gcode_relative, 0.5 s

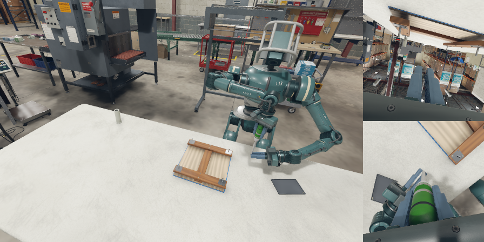R 433 -6 1031, 1 -1 -100, -53 -85 0, 31. L 433 4 880, 8 -97 -23, 100 8 0, 7. Base. Camera 1263 -159 1595, -78 -26 -56, -34 94 4

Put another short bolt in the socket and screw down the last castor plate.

T1 G91 G1 X28.4 Y-51.0 Z5.7 A0.0 B0.1 C8.6 S0.0
T2 G91 G1 X2.5 Y43.7 Z5.5 A6.1 B-8.4 C-4.2 S8.6
